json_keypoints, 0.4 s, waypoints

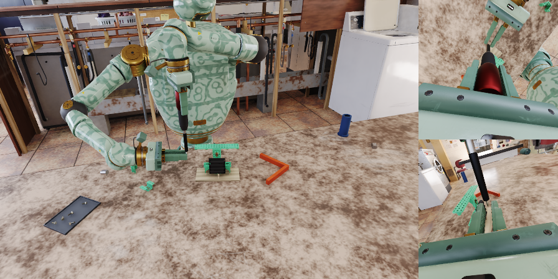R 482 -111 899, 8 99 -10, 100 -8 0, 13. L 482 -99 1067, 1 1 -100, -98 -19 -1, 35. Base. Camera 1264 -163 1392, -86 16 -49, 21 98 -5
{"right": {"points": [472.5, -230.3, 910.8, 465.5, -109.9, 898.9, 498.9, -112.6, 898.8]}, "left": {"points": [481.2, -100.1, 1187.2, 454.8, -104.6, 1066.9, 509.2, -94.3, 1067.4]}, "base": [0.0, 0.0, 0.000]}

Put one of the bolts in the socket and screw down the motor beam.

{"right": {"points": [468.1, -227.9, 881.6, 455.3, -108.6, 864.9, 488.7, -109.7, 864.8]}, "left": {"points": [467.7, -65.0, 1205.5, 458.1, -66.4, 1085.5, 478.8, -62.5, 1085.6]}}
